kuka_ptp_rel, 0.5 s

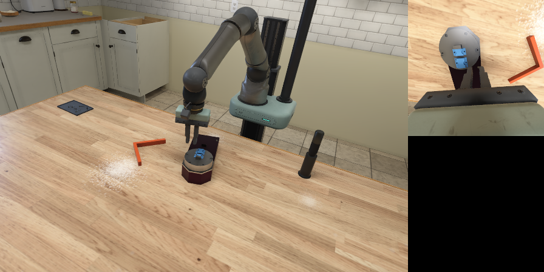R joints 3 42 0 77 0 62 -21, 654 -33 114, 0 0 -100, 31 -95 0, 15. Torso joints 430. Base. Camera 1333 329 617, -77 -36 -53, -46 88 8

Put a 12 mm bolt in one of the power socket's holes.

PTP_REL {A1 -0.13, A2 -0.05, A3 -0.03, A4 0.07, A5 -0.06, A6 -0.03, A7 0.14}
SET_base({forward 0.9, left -130.5, turn_left -0.01})
